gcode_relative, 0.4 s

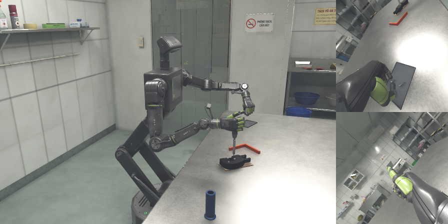R 556 -174 251, 72 70 5, 69 -72 11, 0, tips 66 94 80, 22 41 73, 5 40 72, -11 38 71, -28 43 72. L 506 461 64, -2 5 -100, -50 86 5, 3, tips 17 -34 107, 18 -60 108, 6 -43 74, -10 -40 66, -21 -39 60. Base. Camera 695 -1679 749, -35 89 -30, 93 36 -2

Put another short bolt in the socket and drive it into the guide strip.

T1 G91 G1 X2.1 Y0.4 Z-1.3
